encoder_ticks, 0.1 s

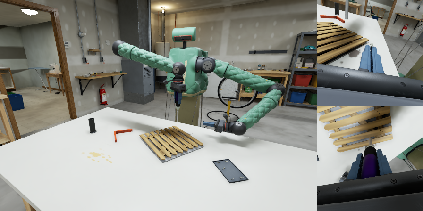R joints 106 11 -106 106 -78 73 -55, 622 178 253, -1 1 -100, -55 -84 0, 29. L joints 0 73 -29 111 -20 61 -111, 526 347 93, -1 -100 -6, -100 1 0, 2. Torso joints 674. Base. Camera 1536 540 539, -83 -46 -31, -48 88 0
3248,2175,846,3258,1157,2882,1417,29,2048,2884,1718,3312,1816,2740,791,2,674,0,0,2048

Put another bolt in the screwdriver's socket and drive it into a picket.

3254,2131,867,3246,1169,2890,1450,19,2049,2884,1718,3312,1815,2740,791,4,674,0,0,2048
